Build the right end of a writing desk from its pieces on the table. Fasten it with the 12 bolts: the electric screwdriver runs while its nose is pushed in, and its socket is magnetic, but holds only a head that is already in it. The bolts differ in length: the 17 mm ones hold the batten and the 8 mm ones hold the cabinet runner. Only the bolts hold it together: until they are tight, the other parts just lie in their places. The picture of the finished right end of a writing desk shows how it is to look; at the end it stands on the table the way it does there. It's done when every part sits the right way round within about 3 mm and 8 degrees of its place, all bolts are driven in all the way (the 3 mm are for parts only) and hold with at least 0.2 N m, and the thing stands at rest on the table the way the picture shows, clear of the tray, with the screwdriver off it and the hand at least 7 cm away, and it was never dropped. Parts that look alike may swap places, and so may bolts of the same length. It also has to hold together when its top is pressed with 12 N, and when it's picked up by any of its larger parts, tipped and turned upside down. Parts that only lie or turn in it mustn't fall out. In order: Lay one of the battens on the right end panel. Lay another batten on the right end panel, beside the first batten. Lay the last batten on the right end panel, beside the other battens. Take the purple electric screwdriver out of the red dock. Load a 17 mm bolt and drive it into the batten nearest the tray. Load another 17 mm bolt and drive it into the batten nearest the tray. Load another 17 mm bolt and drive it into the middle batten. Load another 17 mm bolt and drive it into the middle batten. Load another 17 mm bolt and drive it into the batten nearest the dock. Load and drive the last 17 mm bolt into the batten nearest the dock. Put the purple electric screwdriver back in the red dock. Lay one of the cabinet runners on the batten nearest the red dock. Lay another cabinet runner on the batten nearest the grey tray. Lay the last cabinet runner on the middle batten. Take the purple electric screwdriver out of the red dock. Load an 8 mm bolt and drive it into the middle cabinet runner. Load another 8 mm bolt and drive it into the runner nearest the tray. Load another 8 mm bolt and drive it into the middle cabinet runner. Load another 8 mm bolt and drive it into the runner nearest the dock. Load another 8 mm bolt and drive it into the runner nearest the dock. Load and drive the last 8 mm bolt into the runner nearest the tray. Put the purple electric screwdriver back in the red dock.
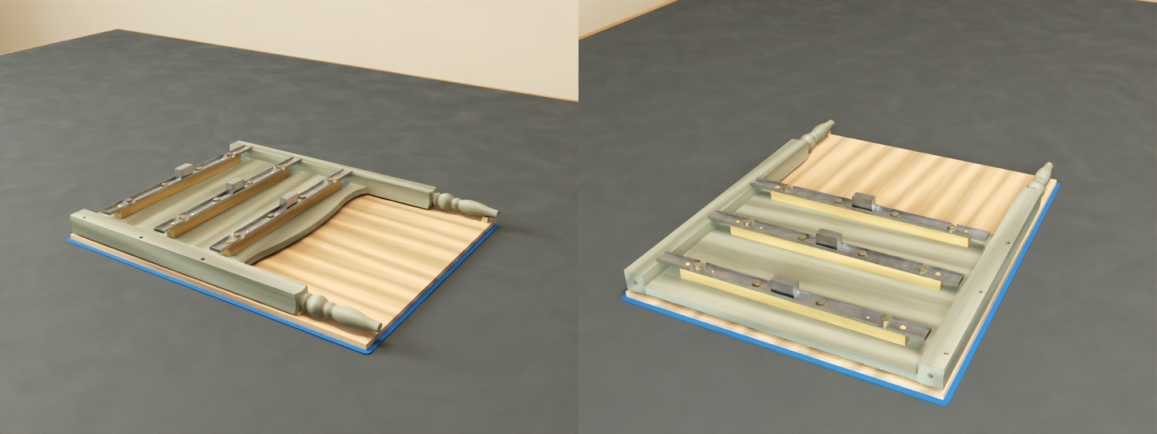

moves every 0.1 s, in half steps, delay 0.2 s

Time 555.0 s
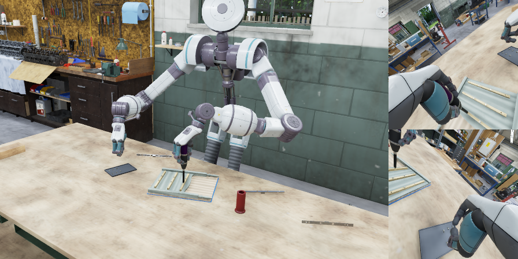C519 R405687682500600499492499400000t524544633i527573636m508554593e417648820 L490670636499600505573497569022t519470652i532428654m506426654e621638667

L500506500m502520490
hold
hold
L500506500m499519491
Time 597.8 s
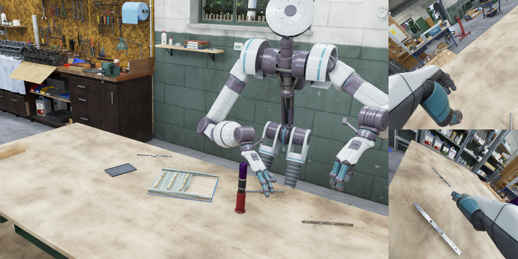C519 R578698626500600499534499406035t572628592i537677620m506690626e526670750 L636642531500600503572497569056t522481653i533404655m509404655e742612615

R496516591503488499500
R498518587501488498500
R498522578501490498500
R496526562503492499500
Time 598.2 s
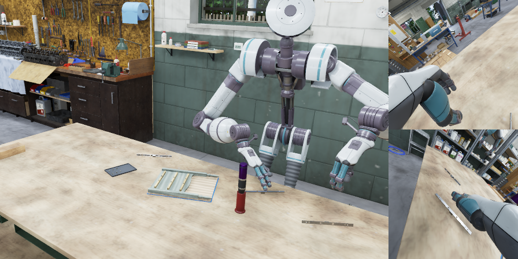C519 R577701647500600499543499410035t572628592i538677620m506690626e519665773 L636642531500600503572497569056t522481653i533404655m509404655e742612615

R497528540502496501500
R499526522
R500520511
R499514506
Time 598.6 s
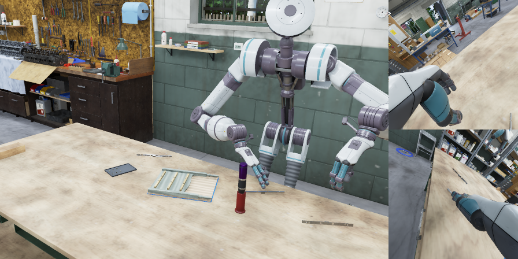C519 R577707657500600499546500411035t572628592i538677620m506690626e517662782 L636642531500600503572497569056t522481653i533404655m509404655e742612615

R499508502
hold
hold
hold
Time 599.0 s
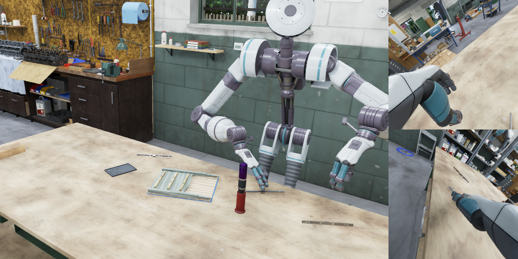C519 R577709658500600500546500411035t572628592i538677620m506690626e517662783 L636642531501600503572497569056t522481653i533404655m509404655e742612615

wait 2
R500504500
R500508500
R500510500
R500508500
R500508500
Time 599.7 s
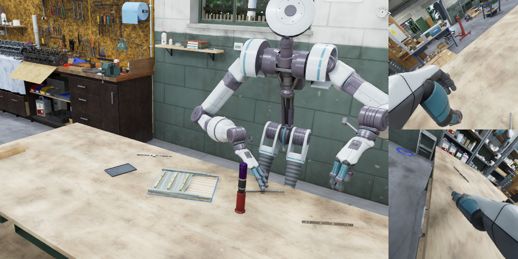C519 R577710658500600500546500411035t572628592i538677620m506690626e517662783 L636642531501600503572497569056t522481653i533404655m509404655e742612615

R500508500
hold
R500498500
Rm500498502
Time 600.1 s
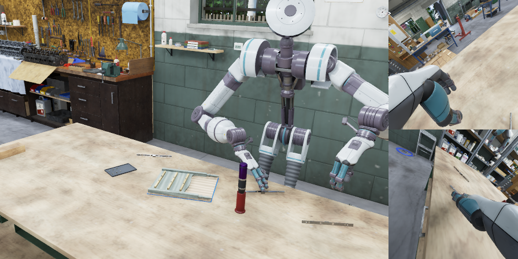C519 R577711658500600499546499411036t572628592i538677620m506691624e517662784 L636642531501600503572497569056t522481653i533404655m509404655e742612615

Rm500497503
hold
hold
hold
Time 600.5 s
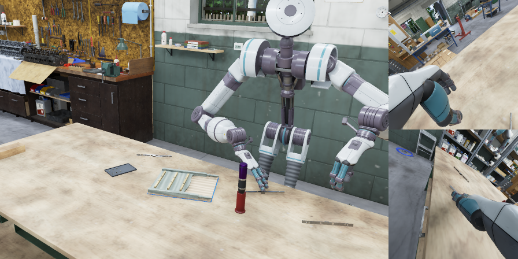C519 R577710658500600499546499411035t572628592i538677620m506690625e517662784 L636642531501600503572497569056t522481653i533404655m509404655e742612615

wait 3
R500502500
R500502496m501498503
R500502491
R501502487
R501502487
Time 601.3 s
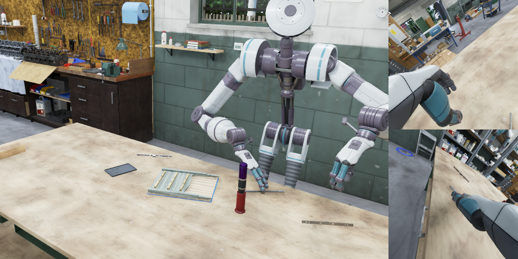C519 R577710657500600499546499411035t572628592i538677620m506690625e517662784 L636642531501600503572497569056t522481653i533404655m509404655e742612615

R501502487m500498502
R501502487
R501502487
R499502488m500499501
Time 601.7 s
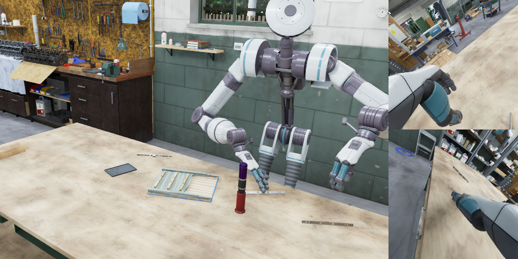C519 R577710654500600499546499411035t572628592i538677620m507689626e518663780 L636642531501600503572497569056t522481653i533404655m509404655e742612615

R499500488
R501500487
Rm500501499
hold
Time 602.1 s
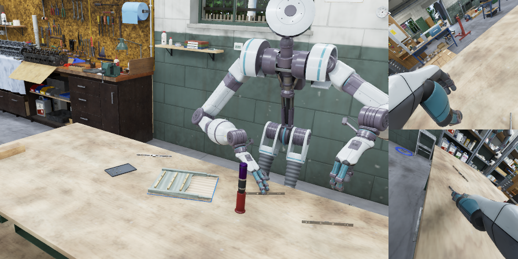C519 R577711652500600500546500411034t572628592i538677620m507688627e518664778 L636642531501600503572497569056t522481653i533404655m509404655e742612615

hold
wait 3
R501498498
R500494496
R500490496
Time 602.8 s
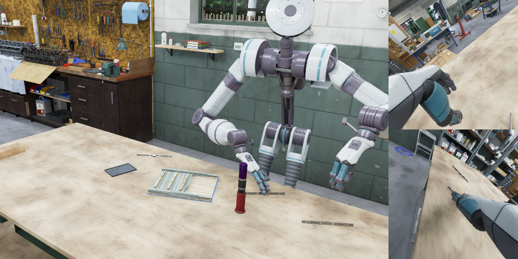C519 R577711651500600500546500411035t572628592i538677620m507689626e519664777 L636642531501600503572497569056t522481653i533404655m509404655e742612615

R499492502
R500494511
R499496517
R500498520502498501500
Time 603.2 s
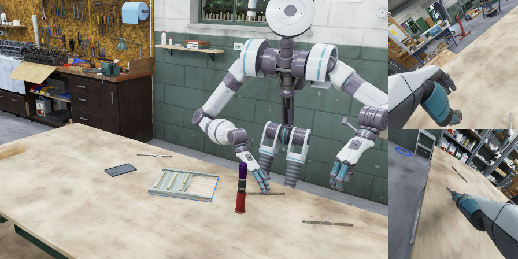C519 R577709651500600500546500411035t572628592i538677620m507689626e518664777 L636642531501600503572497569056t522481653i533404655m509404655e742612615

R500498520
R500498515
R498500510501500498500
hold
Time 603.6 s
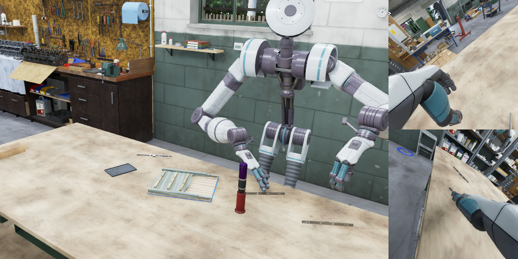C519 R577709655499600500547501412035t572628592i538677620m507689626e517663780 L636642531501600503572497569056t522481653i533404655m509404655e742612615

hold
R502500501
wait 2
R500502500
R500506500
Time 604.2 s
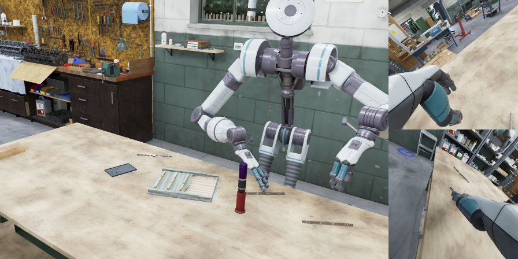C519 R577709656500600501547501412035t572628592i538677620m507689626e517662781 L636642531501600503572497569056t522481653i533404655m509404655e742612615

R500508500
R500508500
R500508500
R500510500
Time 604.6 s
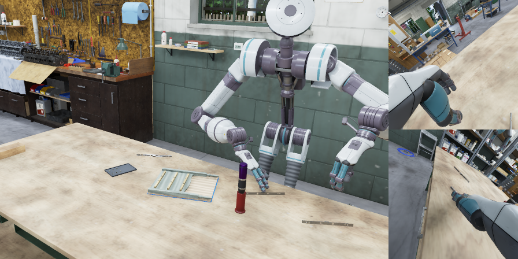C519 R577710656500600501547501412035t572628592i538677620m507690626e517662781 L636642531501600503572497569056t522481653i533404655m509404655e742612615

R500508500
R500500500500500500500m500498502
R500498500502500501500
hold
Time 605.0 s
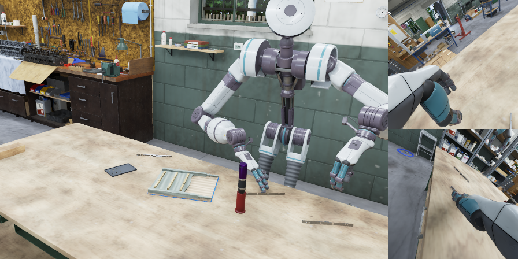C519 R577711656501600499547499412036t572628592i538677620m506691624e517662782 L636642531501600503572497569056t522481653i533404655m509404655e742612615

hold
hold
Rm500498502
hold
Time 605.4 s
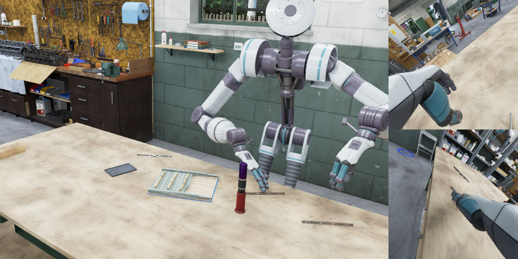C519 R577710656500600500547500412035t572628592i538677620m506690625e517663782 L636642531501600503572497569056t522481653i533404655m509404655e742612615

hold
Rm500498503
R498502499
R500502496
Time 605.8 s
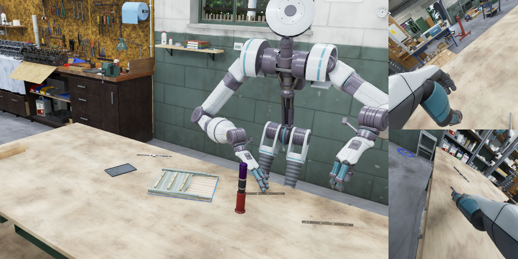C519 R577710656500600500547500412035t572628592i538677620m506690625e517662782 L636642531501600503572497569056t522481653i533404655m509404655e742612615

R500502491
R500502489
R500502489m499498502
R500502489
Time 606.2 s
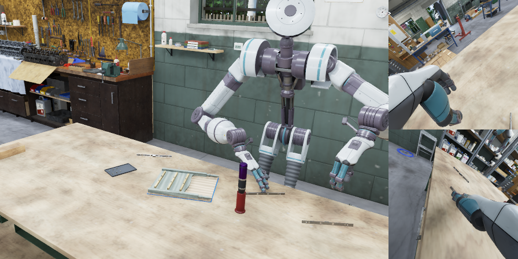C519 R577710654501600500547499412035t572628592i538677620m506690626e517663780 L636642531501600503572497569056t522481653i533404655m509404655e742612615

R499502488
R499502488
R501502487
R501500487
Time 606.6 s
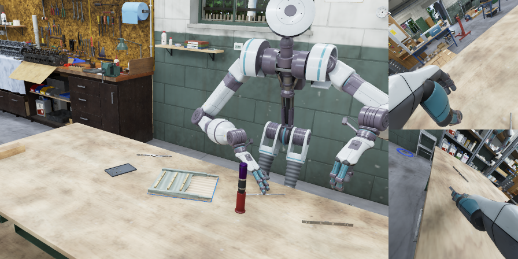C519 R577711652500600500547500412035t572628592i538677620m506689626e518664778 L636642531501600503572497569056t522481653i533404655m509404655e742612615

R500500489
Rm501500500
Rm501501499
hold
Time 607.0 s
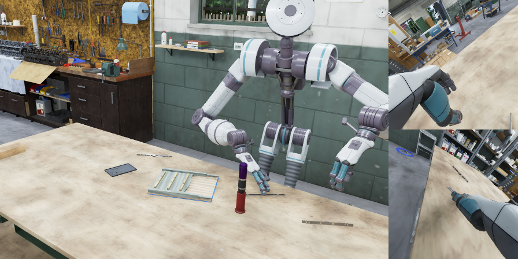C519 R577711650500600501547500412034t572628592i538677620m506688627e518664776 L636642531501600503572497569056t522481653i533404655m509404655e742612615

Rm500501499
hold
R500498500
R501494498
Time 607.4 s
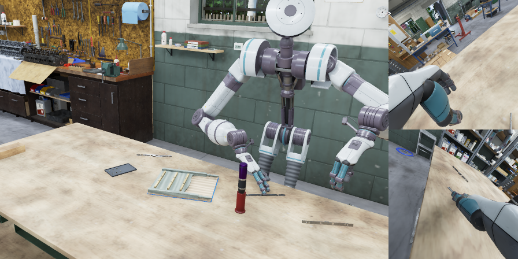C519 R577711650500600500547500412035t572628592i538677620m506689626e518664776 L636642531501600503572497569056t522481653i533404655m509404655e742612615

R500490496
R501484494
R502478496
R502472496
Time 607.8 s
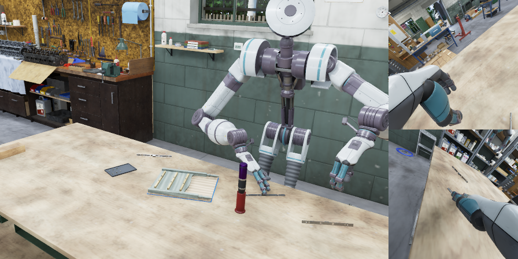C519 R577709650500600501547500412035t572628592i538677620m506689626e518664775 L636642531501600503572497569056t522481653i533404655m509404655e742612615

R501476498
R499486497
hold
R500500500
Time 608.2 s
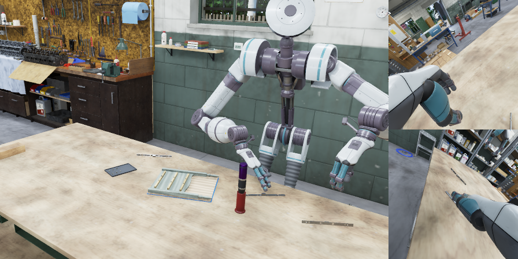C519 R578704649500600500547500412035t572628592i538677620m506689626e517664773 L636642531501600503572497569056t522481653i533404655m509404655e742612615

hold
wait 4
R498496495500502500500
R499490487500504500500
R501482468500512500500
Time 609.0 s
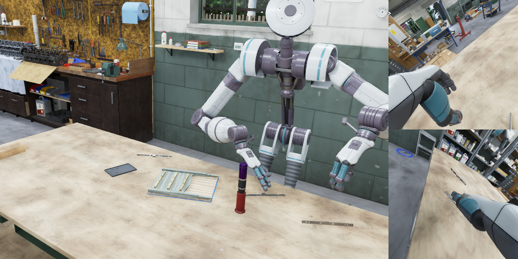C519 R577704649500600501546500411035t572628592i538677620m506689626e517664773 L636642531501600503572497569056t522481653i533404655m509404655e742612615

R504478451500520500500
R505476430500528500500
R507476417499532502500
R507478417499532502500
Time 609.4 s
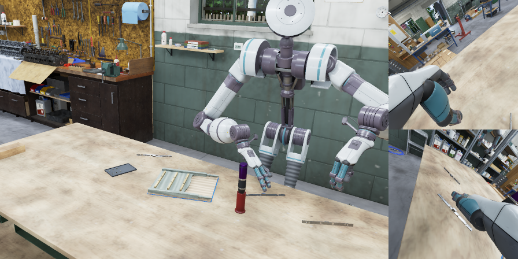C519 R578700641501600501537500407035t572628592i538677620m506689626e521667768 L636642531501600503572497569056t522481653i533404655m509404655e742612615

R505482426499530502500
R503486444499524502500
R503488464499514502500
R501494483499506502500
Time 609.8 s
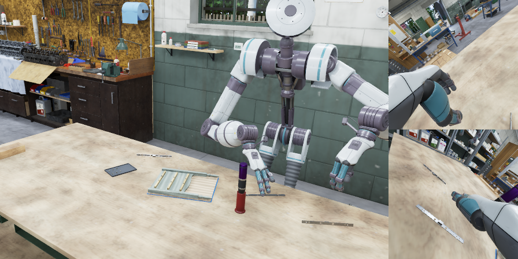C519 R579696624501600501513501401035t572628592i538677620m506689626e534674750 L636642531501600503572497569056t522481653i533404655m509404655e742612615

hold
hold
hold
hold
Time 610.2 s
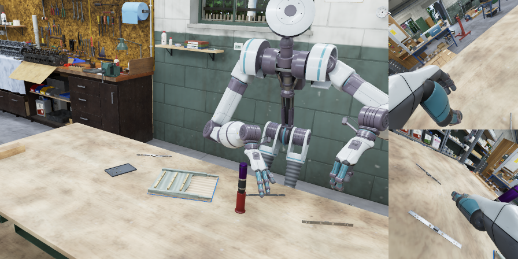C519 R579695621500600501510501401035t572628592i538677620m506689626e535674748 L636642531501600503572497569056t522481653i533404655m509404655e742612615

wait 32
Rt504498501i499498502m500499501
Rt523477514i494489512m499474520
Rt526442537i489476522m499416527
Rt501408554i487465526m501376490
Rt448389550i490465521m503397452
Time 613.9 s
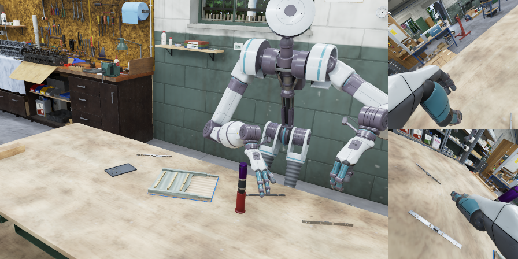C519 R579695621500600501510501401035t585618598i534671626m506676638e535674748 L636642531501600503572497569056t522481653i533404655m509404655e742612615

Rt430410528i494474513m502446441
Rt446447508m501487471
Rt474475497m501497491
Rt491490498m500499496
